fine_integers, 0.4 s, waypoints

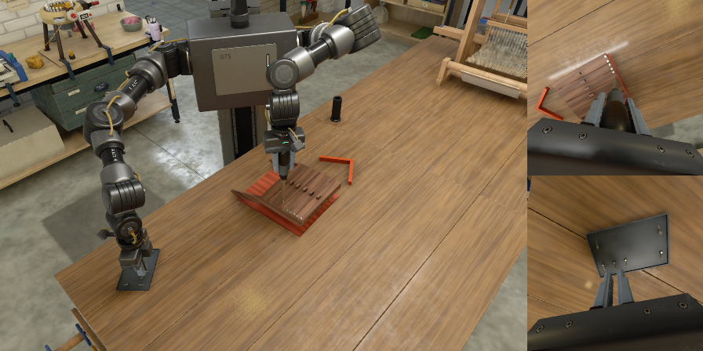R 638 -391 51, 0 0 -100, -98 20 0, 9. L 501 53 249, 0 0 -100, 0 -100 0, 35. Base. Camera 1377 -139 1008, -74 11 -66, 17 98 -3
63769,-39125,5140,19862,-24318,67,930,50053,5313,24942,-31387,-4,26,3462,0,0,0

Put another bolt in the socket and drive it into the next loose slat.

63723,-38911,2904,19863,-24319,67,965,50335,5253,23735,-31388,-7,26,2464,5,-1,6
